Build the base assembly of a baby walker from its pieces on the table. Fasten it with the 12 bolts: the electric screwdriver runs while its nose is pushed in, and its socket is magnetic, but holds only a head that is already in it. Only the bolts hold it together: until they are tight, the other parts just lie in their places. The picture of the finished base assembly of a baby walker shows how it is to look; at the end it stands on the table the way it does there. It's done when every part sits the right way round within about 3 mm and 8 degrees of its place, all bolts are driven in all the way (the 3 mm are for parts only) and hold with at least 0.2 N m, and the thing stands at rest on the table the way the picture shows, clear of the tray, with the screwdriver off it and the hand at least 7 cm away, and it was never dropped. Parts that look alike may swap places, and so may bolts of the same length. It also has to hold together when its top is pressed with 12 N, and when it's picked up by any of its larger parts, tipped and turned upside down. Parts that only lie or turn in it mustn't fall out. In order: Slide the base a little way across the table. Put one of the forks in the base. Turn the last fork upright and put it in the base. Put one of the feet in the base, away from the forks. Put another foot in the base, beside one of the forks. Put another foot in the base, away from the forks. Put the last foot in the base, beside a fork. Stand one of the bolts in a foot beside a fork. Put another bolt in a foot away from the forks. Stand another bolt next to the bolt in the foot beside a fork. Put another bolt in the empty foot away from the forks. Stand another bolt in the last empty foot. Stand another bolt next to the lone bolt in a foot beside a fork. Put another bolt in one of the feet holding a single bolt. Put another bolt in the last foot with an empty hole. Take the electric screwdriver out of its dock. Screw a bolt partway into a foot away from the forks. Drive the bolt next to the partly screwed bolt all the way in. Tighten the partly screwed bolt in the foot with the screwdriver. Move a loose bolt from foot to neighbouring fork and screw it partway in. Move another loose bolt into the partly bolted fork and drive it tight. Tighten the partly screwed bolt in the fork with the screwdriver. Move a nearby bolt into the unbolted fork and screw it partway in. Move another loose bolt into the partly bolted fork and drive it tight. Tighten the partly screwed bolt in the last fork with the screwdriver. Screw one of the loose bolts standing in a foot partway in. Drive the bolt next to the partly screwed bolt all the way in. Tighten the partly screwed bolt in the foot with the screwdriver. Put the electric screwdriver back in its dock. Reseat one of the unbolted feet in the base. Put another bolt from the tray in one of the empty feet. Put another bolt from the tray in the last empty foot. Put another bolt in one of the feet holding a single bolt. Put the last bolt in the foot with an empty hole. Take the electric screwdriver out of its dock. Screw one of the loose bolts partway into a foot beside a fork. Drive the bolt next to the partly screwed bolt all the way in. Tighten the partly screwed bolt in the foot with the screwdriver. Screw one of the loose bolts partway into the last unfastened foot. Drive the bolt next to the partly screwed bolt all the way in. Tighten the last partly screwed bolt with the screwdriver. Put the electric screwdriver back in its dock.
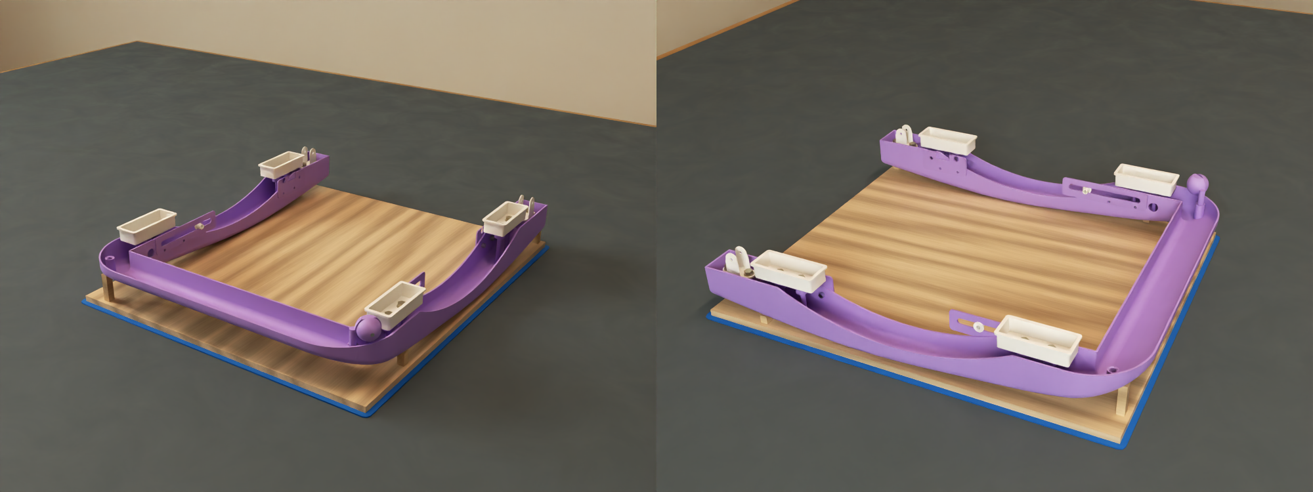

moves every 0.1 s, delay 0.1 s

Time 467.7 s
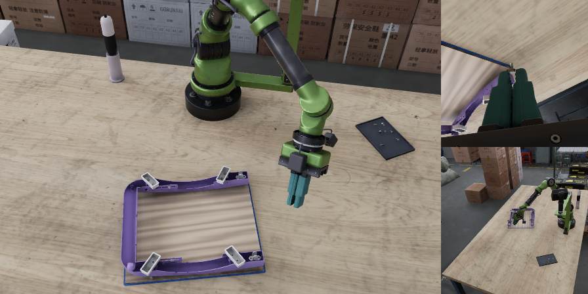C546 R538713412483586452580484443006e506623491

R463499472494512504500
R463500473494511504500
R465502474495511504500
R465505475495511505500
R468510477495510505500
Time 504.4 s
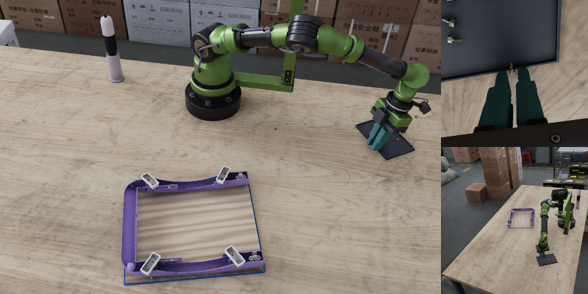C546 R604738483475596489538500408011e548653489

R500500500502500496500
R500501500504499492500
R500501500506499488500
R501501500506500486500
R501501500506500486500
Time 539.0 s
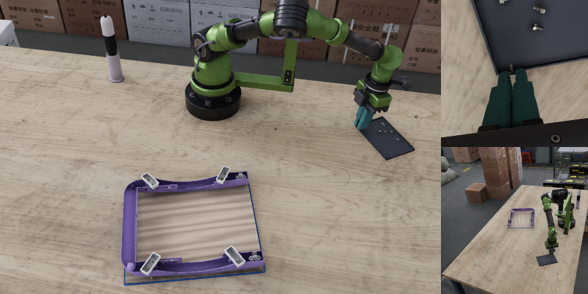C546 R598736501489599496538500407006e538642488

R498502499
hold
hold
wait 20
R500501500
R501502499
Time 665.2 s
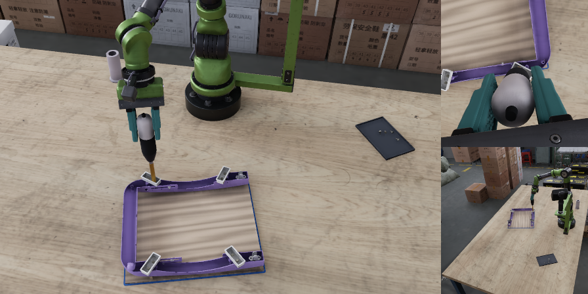C546 R458690443504596471401501488038e491610524

hold
hold
hold
hold
hold
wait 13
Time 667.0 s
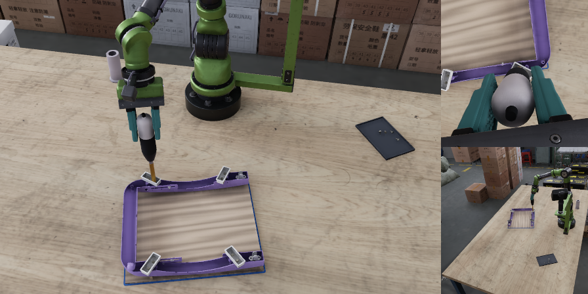C546 R458690443504596471401501488038e491610524

hold
hold
hold
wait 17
R500497500
R500494501
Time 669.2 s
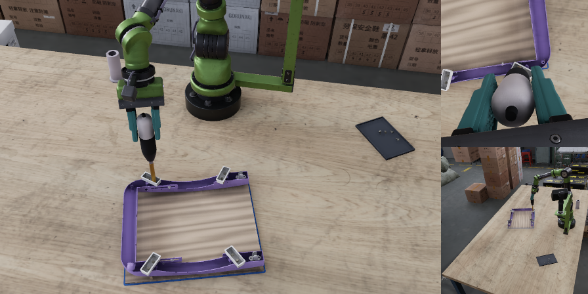C546 R458690443504596471401501488038e491610524

R496488504
R491484508
R490488508
R493494506
R496498503
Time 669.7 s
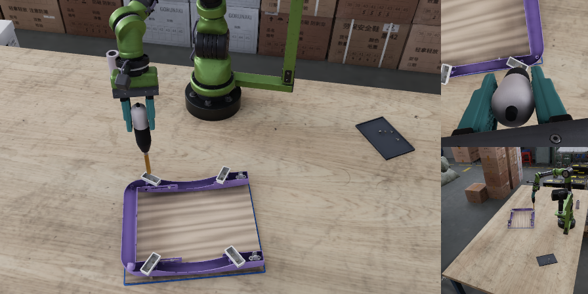C546 R455685445504596471401501488038e491610527

R499499501499500500500
hold
hold
hold
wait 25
R500501500
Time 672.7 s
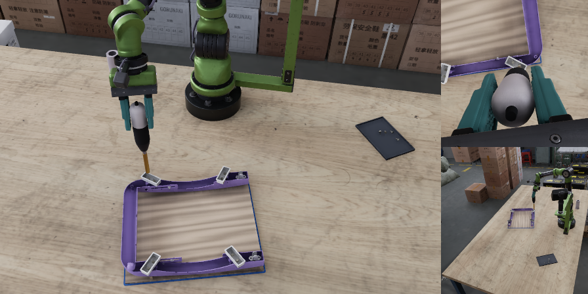C546 R455685446504595470401500488038e491610528

R500503499
R500506498
R501508498
R501507499
R500505499500500501500
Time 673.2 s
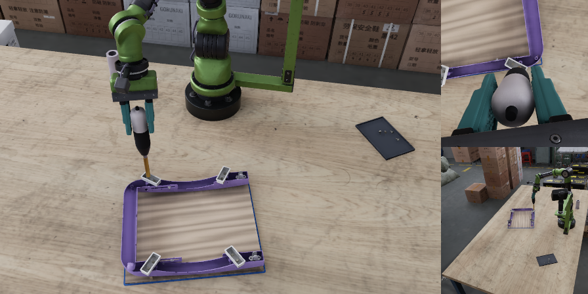C546 R455688445504595470401500488038e490610526

R500502500
hold
hold
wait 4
R500500500
hold
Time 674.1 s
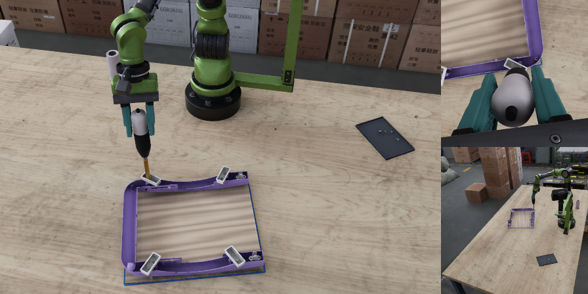C546 R455689445503595470401500488038e490610526

R500501500
hold
hold
R500500500
hold
R500500501
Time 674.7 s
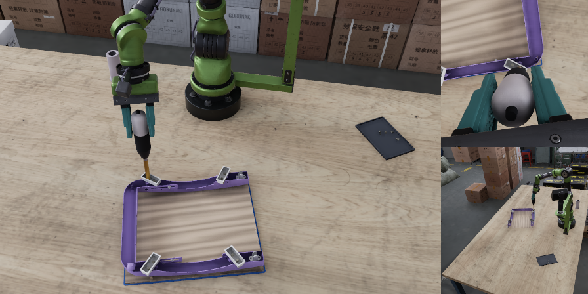C546 R455690445503595470401500488038e490610526

hold
hold
R500499500
hold
hold
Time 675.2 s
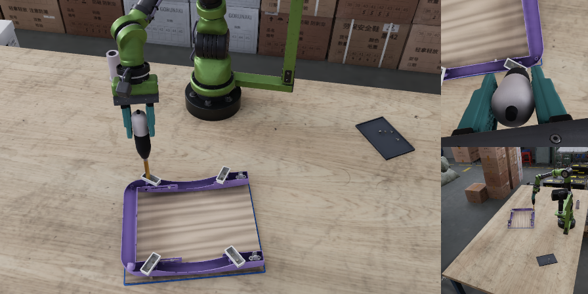C546 R455691445503595470401500488038e490610526

hold
hold
R500500500
hold
hold
hold
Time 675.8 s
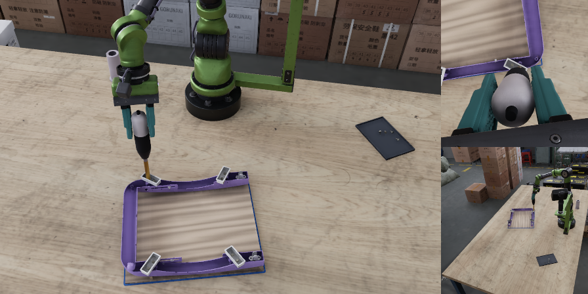C546 R455691445503595470401500488038e490610526

hold
hold
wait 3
R500500500
hold
hold
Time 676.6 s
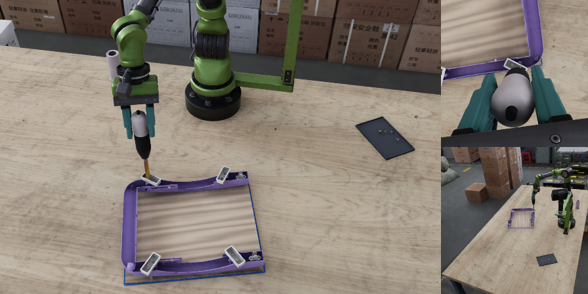C546 R455691445503595470401500488038e490610526

hold
hold
hold
hold
hold
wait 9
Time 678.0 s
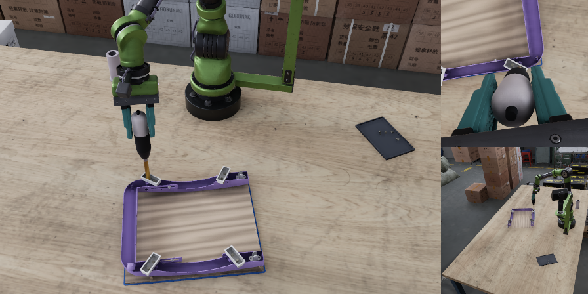C546 R455691445503595470401500488038e490610526

hold
hold
hold
hold
hold
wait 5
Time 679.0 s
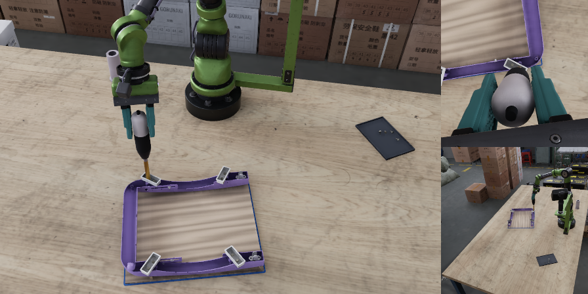C546 R455691445503595470401500488038e490610526

hold
hold
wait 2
R499498499
R499496498
R499494497
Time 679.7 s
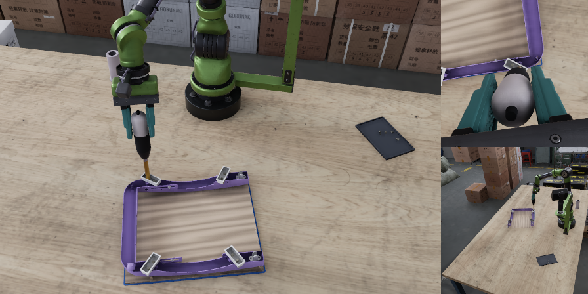C546 R455691445503595470401500488038e490610525

hold
R500497499
hold
hold
hold
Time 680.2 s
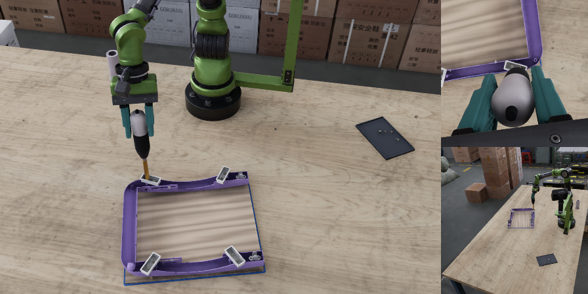C546 R455689444503595470401500488038e490610525

R500499500
hold
hold
hold
R500499499
R499499499
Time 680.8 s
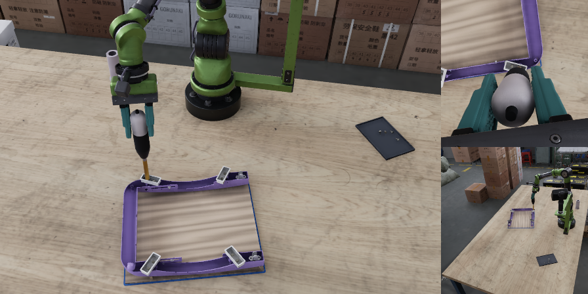C546 R455689444503595470401500488038e490610525

R499499499
hold
hold
R500498499
hold
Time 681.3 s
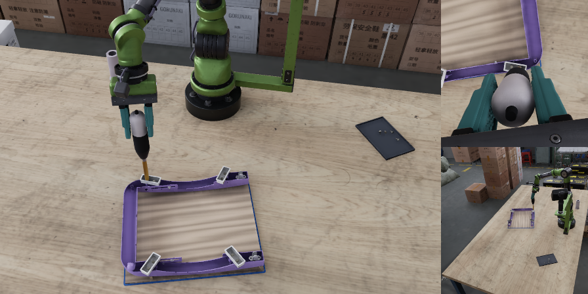C546 R454689444503595470401500488038e490610524

R500498500
hold
R500498500
hold
hold
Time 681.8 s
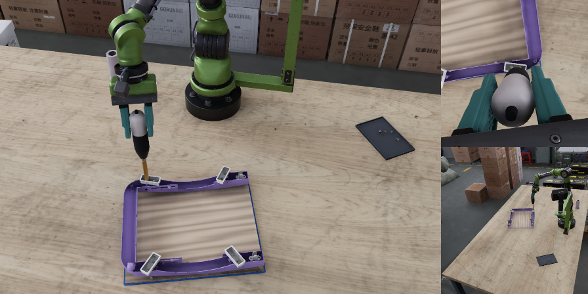C546 R454689444503595470401500488038e490610525

hold
hold
hold
R500500500
hold
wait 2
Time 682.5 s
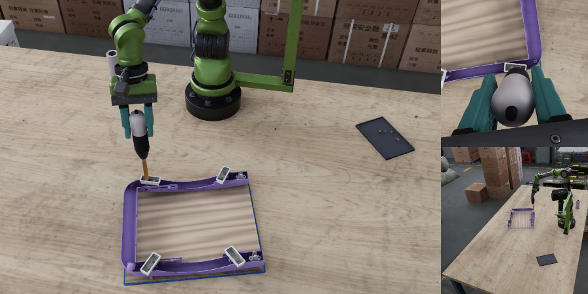C546 R454689443503595470401500488038e490610524

hold
hold
R500499499
R500499498
R500499497
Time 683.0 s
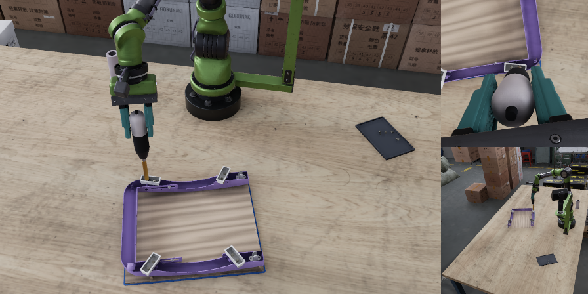C546 R454689443503595470401500488038e490610524

hold
hold
hold
R500500500
hold
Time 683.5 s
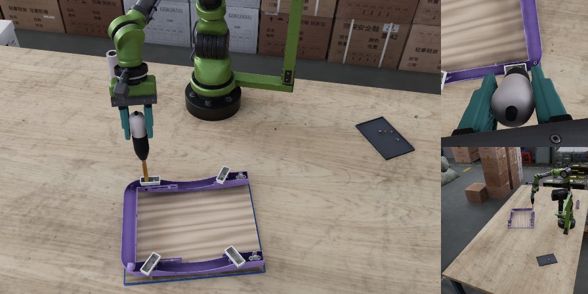C546 R454689443503595470401500488038e490610524

hold
hold
hold
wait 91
R500499501
hold
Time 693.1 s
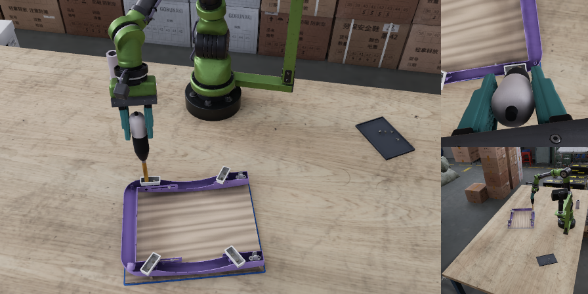C546 R454689442503595470401500488038e490610523

R500500501
hold
hold
R500500500
hold
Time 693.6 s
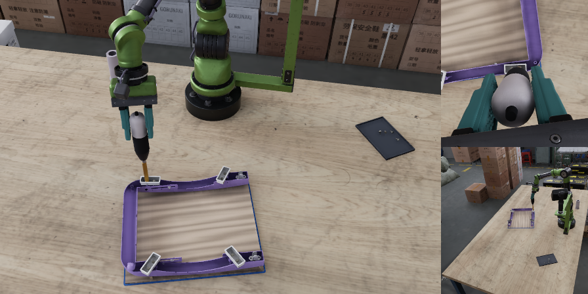C546 R454690443503595470401500488038e490610524

R500500500
R500500500
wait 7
R500500499
R500500498
R501500497
hold
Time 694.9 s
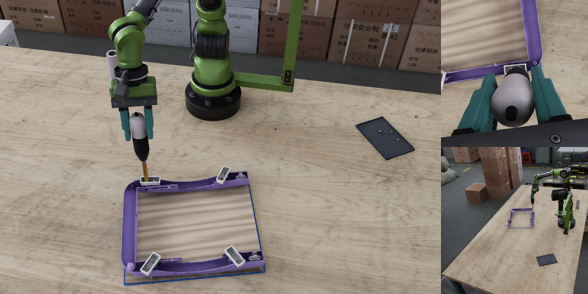C546 R454690442503595470401500488038e490610523

R501499498
R500499499
hold
R500499501
R499499502
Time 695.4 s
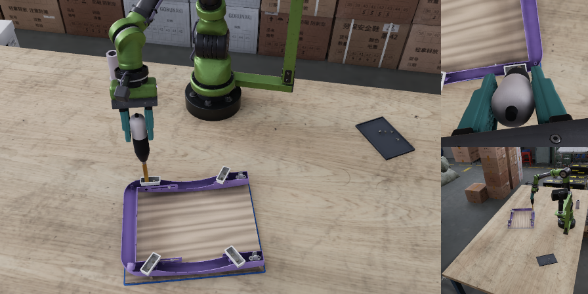C546 R455690442503596471401499488038e490610522

hold
hold
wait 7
R500500501
R500501501
R500502500
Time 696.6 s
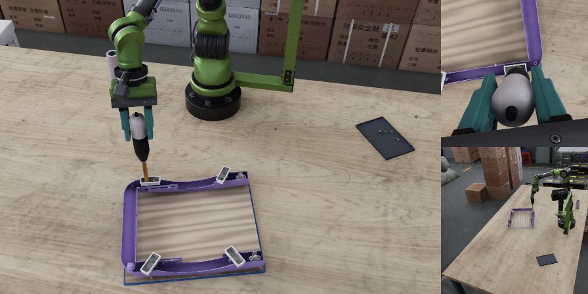C546 R454690442503595470401500488038e490610523

R500503500
R500504500
R500505500
R500506500
R500506500
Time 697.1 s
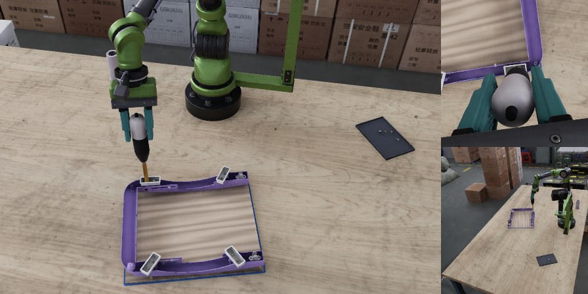C546 R454691442503595470401500488038e490610523

R500506501
hold
hold
hold
hold
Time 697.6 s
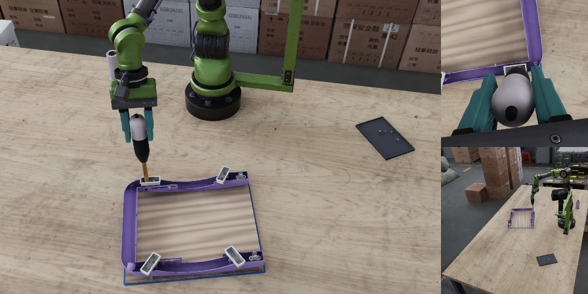C546 R454691442503595470401500488038e490610523

hold
hold
R500505500
hold
hold
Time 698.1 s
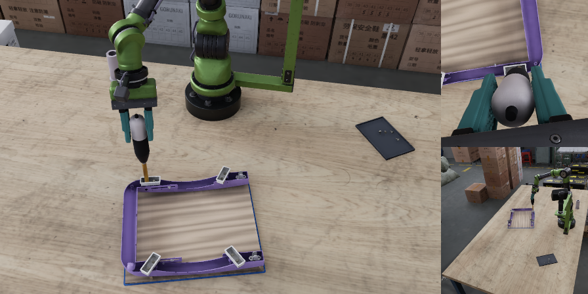C546 R454691442503595470401500488038e490610523

hold
hold
hold
hold
hold
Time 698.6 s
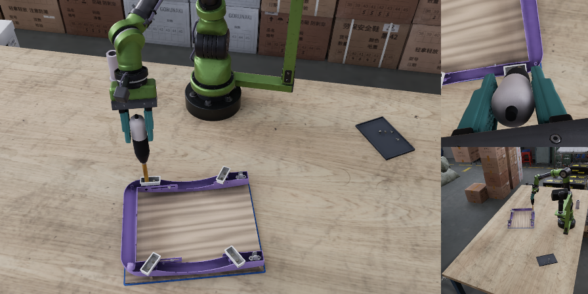C546 R454691442503595470401500488038e490610523

hold
hold
hold
hold
hold
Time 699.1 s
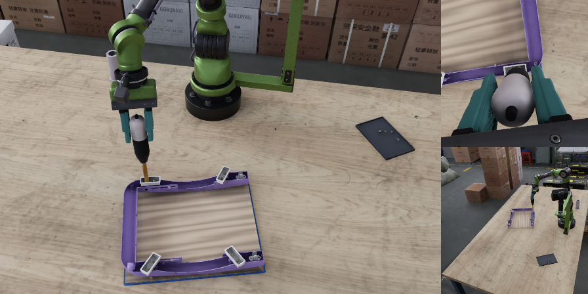C546 R454691442503595470401500488038e490610523

hold
hold
hold
hold
hold
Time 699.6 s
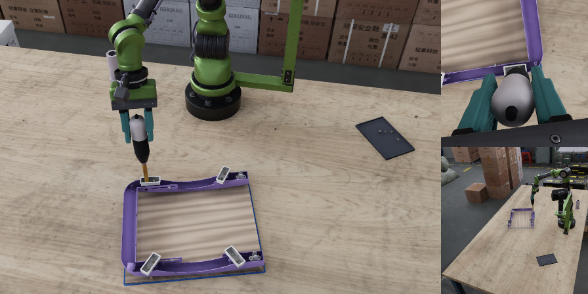C546 R454691442503595470401500488038e490610523

hold
hold
hold
hold
hold
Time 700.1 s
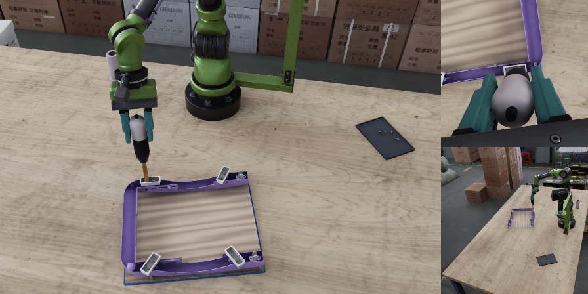C546 R454691442504595470401500487037e490610523

hold
hold
hold
hold
R500502501
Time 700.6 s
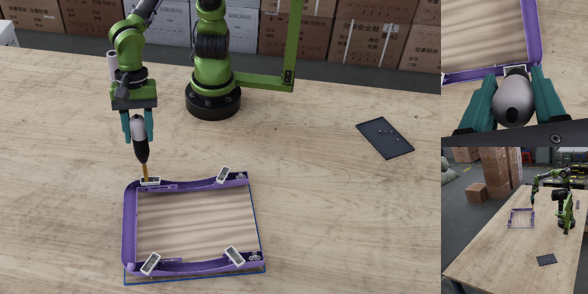C546 R454692442503595470401500488037e490610523

R500500501
R500497501
R500495501
R500494501
R501492500
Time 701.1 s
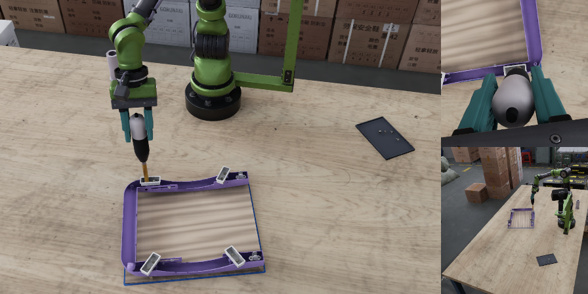C546 R454691442503595469401500488037e490610523

R502495500
R504498500
R508500501
R510499501
R508499501
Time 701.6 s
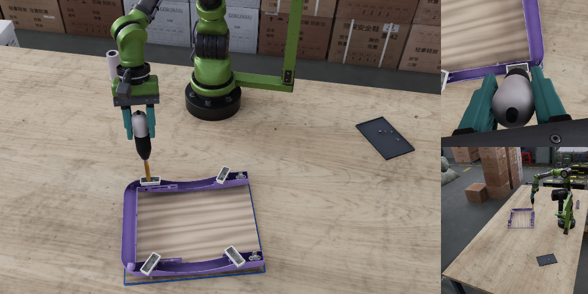C546 R456689443503595470401500488037e490610525

R505499501
hold
hold
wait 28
R500498500499500500500
hold
